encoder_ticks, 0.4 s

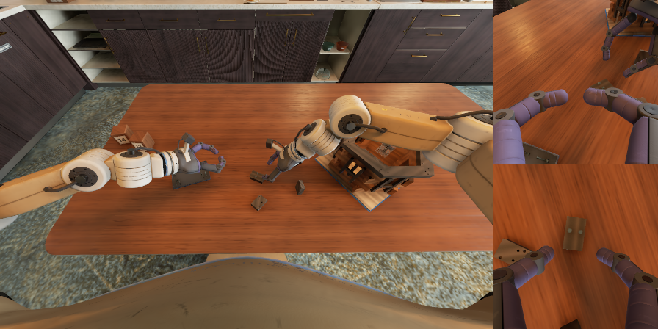R joints 76 28 -86 101 -60 -15 173, 418 -76 84, 19 43 -88, 94 -34 4, 48, tips 0 -33 146, 0 32 147. L joints 47 51 -67 125 -22 -26 158, 419 83 167, 53 -71 -47, -80 -60 0, 15, tips 0 16 130, 0 -16 131. Torso joints 482. Base. Head 0 55. Camera 95 1 581, 57 0 -82, 0 -100 0
2912,2370,1065,3192,1367,1874,4019,48,0,-33,146,0,32,147,2578,2628,1282,3465,1796,1750,3844,15,0,16,130,0,-16,131,482,0,0,2048,2048,2674

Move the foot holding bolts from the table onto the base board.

2832,2351,1085,3138,1424,1832,3999,48,0,-33,146,0,32,147,2629,2649,1294,3484,1719,1763,3922,16,0,16,130,0,-16,131,481,0,0,2048,2049,2675
